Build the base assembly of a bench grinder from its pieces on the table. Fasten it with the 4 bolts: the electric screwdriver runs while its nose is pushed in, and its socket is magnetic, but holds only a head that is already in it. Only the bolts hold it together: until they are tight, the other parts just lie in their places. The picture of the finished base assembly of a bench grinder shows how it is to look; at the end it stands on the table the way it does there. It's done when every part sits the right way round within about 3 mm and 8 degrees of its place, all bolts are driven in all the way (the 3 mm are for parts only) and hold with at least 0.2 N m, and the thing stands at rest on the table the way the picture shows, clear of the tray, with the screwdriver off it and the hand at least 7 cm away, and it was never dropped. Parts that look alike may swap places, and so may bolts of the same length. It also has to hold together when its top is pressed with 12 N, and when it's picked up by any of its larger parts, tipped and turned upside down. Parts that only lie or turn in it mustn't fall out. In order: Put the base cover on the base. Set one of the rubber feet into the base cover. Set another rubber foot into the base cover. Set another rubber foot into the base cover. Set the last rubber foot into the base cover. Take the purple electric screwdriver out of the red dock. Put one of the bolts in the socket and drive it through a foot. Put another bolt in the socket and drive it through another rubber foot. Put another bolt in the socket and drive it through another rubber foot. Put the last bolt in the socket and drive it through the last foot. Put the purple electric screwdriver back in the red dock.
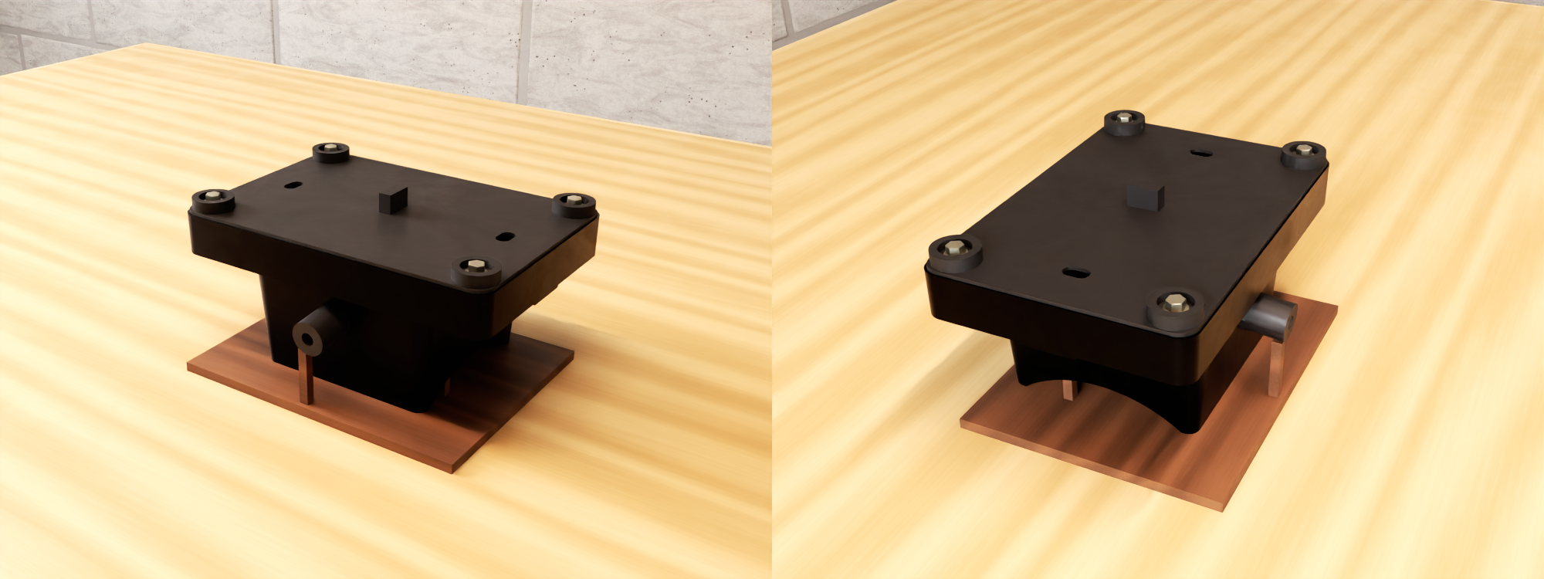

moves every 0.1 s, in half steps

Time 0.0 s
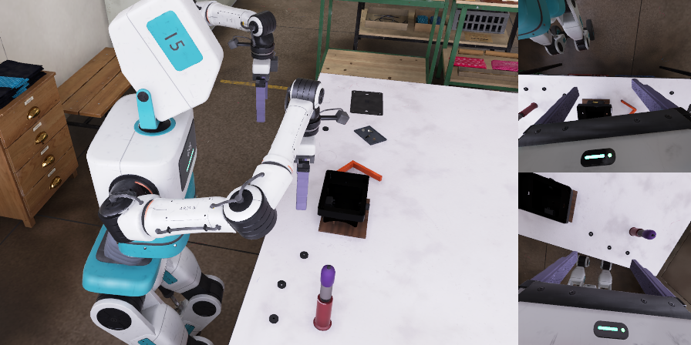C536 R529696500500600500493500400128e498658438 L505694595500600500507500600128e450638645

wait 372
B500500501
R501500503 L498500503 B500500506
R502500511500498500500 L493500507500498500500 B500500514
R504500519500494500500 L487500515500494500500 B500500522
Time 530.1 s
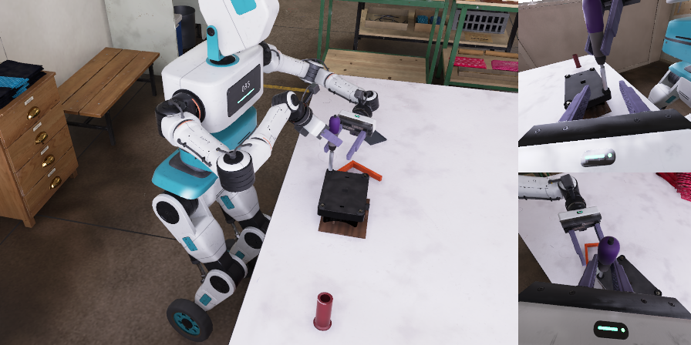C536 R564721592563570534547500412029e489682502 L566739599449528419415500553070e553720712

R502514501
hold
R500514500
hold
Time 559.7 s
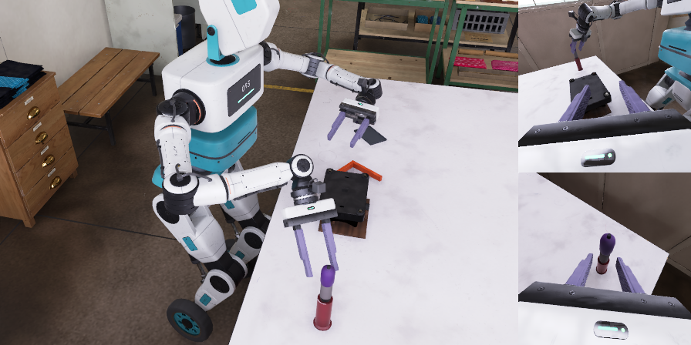C536 R541735467521570432404500471056e457687488 L569728605449528419415500553070e554714716

R496492509 L514442529
R499498502 L508458520
L506476512
L501490506
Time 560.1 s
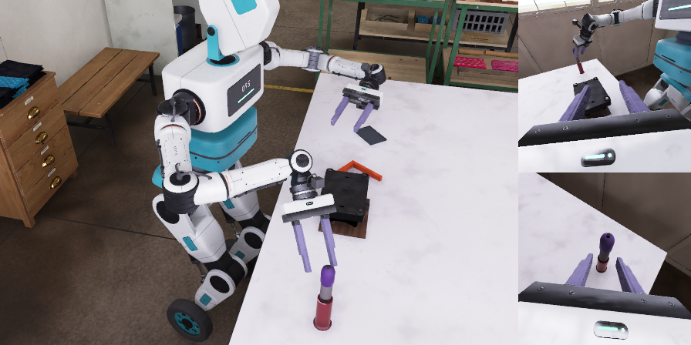C536 R541733469520570432404500472056e457687488 L571718609449528419415500553070e554710718

hold
hold
hold
hold
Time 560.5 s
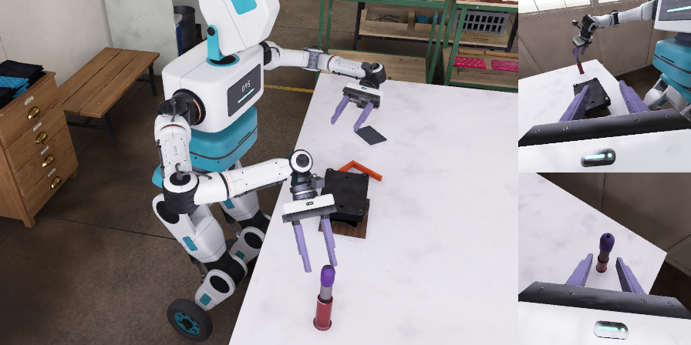C536 R541733469520570432404500472056e457687488 L571718610449528419415500553070e554710718

hold
hold
hold
hold
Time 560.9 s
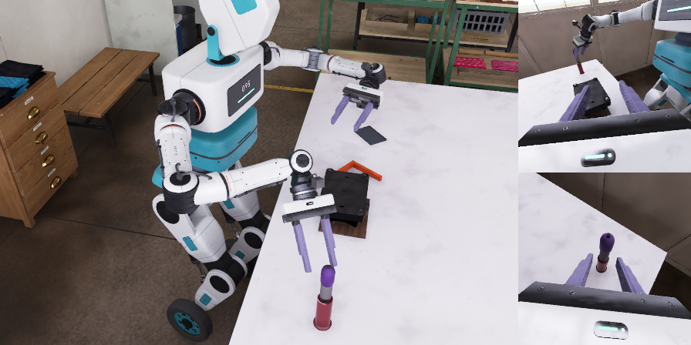C536 R541734469520570432404500472056e457687488 L571718610449528419415500553070e554710718

done
